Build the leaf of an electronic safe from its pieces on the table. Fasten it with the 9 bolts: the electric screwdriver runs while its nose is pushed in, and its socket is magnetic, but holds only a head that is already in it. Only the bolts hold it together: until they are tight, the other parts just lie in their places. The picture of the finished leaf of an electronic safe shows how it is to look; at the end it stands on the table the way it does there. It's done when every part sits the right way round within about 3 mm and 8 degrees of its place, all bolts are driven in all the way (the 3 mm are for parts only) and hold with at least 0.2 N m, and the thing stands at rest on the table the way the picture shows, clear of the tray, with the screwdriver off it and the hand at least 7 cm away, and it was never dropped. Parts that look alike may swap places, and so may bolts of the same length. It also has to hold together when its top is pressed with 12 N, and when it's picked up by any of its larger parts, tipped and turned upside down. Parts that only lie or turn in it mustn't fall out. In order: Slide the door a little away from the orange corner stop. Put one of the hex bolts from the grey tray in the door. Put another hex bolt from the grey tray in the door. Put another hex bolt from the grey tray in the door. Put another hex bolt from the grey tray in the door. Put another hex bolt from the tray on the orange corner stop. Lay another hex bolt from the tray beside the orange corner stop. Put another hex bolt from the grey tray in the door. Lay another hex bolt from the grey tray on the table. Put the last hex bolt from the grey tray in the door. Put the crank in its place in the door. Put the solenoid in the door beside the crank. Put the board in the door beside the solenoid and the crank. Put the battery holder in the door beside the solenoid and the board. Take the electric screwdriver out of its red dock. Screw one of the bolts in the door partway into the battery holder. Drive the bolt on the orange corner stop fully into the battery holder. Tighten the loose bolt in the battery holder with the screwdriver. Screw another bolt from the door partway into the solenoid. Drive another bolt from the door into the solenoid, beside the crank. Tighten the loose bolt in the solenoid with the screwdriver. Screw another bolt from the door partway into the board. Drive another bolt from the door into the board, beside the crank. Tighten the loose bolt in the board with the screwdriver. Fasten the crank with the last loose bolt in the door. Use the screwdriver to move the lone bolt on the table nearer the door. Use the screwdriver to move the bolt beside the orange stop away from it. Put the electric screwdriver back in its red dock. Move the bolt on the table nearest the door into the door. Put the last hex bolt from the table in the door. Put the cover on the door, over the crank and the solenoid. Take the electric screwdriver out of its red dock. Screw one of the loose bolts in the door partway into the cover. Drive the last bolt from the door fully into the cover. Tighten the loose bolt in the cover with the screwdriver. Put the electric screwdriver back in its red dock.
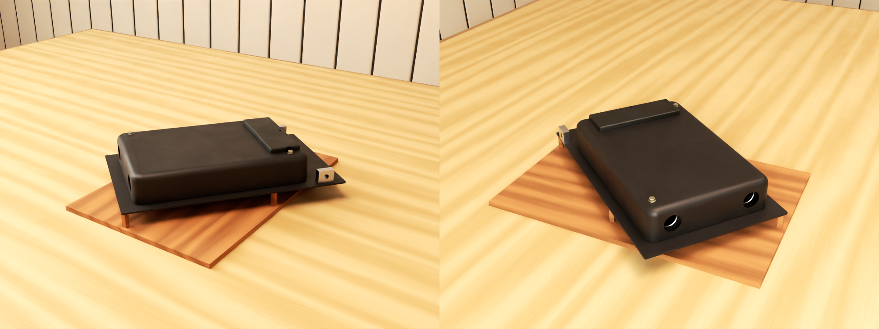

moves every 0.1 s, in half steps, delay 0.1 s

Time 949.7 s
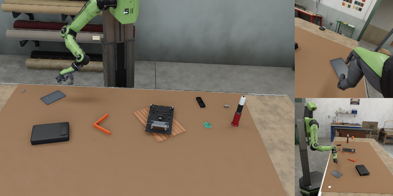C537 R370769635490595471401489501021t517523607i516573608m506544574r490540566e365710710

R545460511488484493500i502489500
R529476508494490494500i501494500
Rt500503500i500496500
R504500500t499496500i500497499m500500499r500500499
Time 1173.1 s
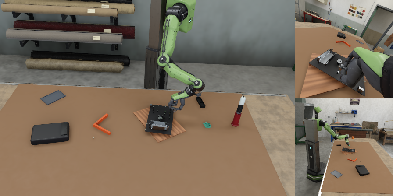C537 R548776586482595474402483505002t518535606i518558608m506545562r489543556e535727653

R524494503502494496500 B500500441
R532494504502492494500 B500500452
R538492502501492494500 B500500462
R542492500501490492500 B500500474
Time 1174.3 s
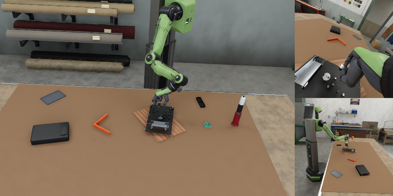C537 R529774592492597478401494512002t518535606i518558608m506545562r489543556e517729660

R500498500
hold
hold
hold
hold
hold
hold
hold
hold
hold
hold
hold
Rt500508496
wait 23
R502502500
R510514498505502497500
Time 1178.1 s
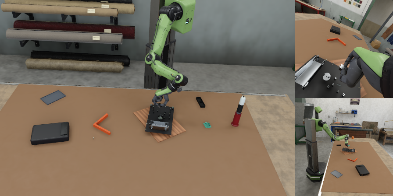C537 R529774591492597478401494512002t518535606i518558608m506545562r489543556e518729660

R518524497509506494500
R521528494511506494500
R521524492509504494500
R513514495505502495500
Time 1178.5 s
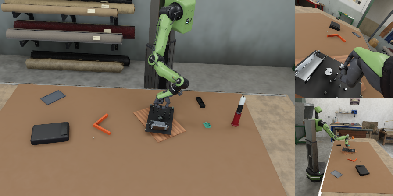C537 R532778591495599484401497515002t518535606i518558608m506545562r489543556e523730659

hold
hold
R500498500500500500500
hold
hold
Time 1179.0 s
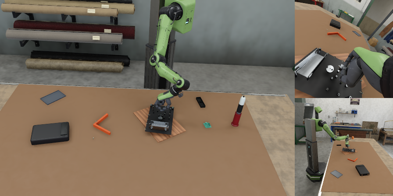C537 R533780590496599486401498516002t518535606i518558608m506545562r489543556e525730658

hold
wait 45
R500504500
R498514498
R497522496500500498500
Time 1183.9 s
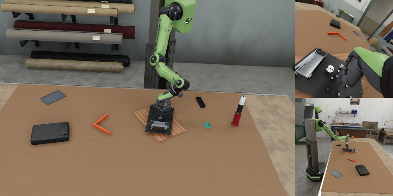C537 R533780590496599486401498516002t518535606i518558608m506545562r489543556e525730658

R497526496
R500526498500502498500
R500524498500502498500
R502520498500500498500
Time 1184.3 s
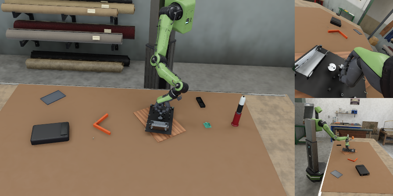C537 R532786590498599486401500517002t518535606i518558608m506545562r489543556e527730658

R502516500
R502512500500500498500
R502510500
hold
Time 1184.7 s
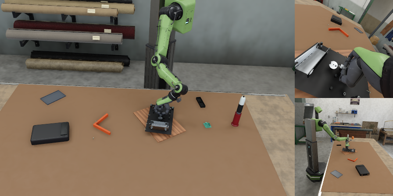C537 R533789589499599486401501517002t518535606i518558608m506545562r489543556e528731658

R500502500
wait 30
R500500500
R500502498
hold
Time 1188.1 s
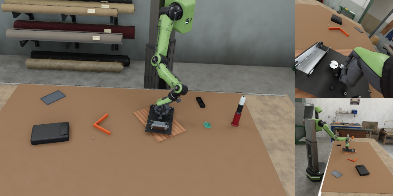C537 R533789589499599486401502516002t518535606i518558608m506545562r489543556e528731658

R502502500
R502502500500500500500
hold
R500500500
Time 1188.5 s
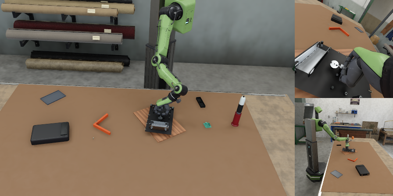C537 R533790589500599486401502517002t518535606i518558608m506545562r489543556e529730658

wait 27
Rt500504498i501496498
Rt501500500i500499500
Rt500498500i500502500
Rt500497501i500503500
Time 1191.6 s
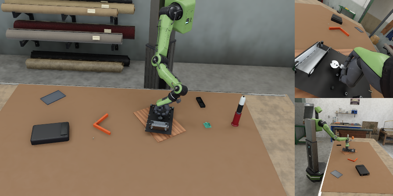C537 R533790589500599486401502517002t518534606i518558608m506545562r489543556e529730658

Rt500497501i500503500
Rt500498500i500503500m500500501
Rt500500499m500499505r500498505
Rm500499506r501497506
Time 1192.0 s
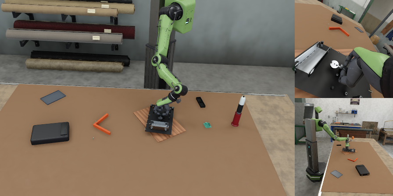C537 R533790589500599486401502517007t518531607i518562608m506545563r489543556e529730658

Rt499500500m500500506r501498508
Rm500500506
Rm500499505r500500504
hold
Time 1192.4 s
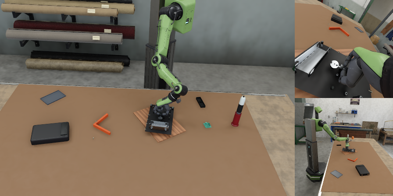C537 R533790589500599486401502517007t517532607i518563608m506544571r490540564e529730658

Rm500500502
hold
R500496500
R500488500
R500476502500500502500
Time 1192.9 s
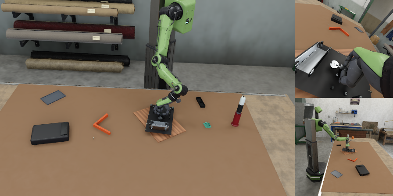C537 R533790589499599486401502517007t517531607i518563608m506544574r490540566e528730658

R501468504496500503500
R502464508491500504500
R502460518480500504500
R502464522476500503500
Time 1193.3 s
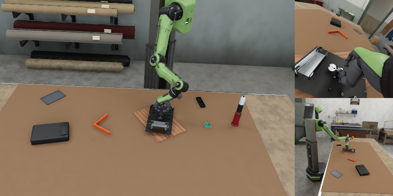C537 R533782590497598479401500516007t517531607i518563608m506544574r490540566e523731660

R501478516484500501500
hold
hold
R502502498
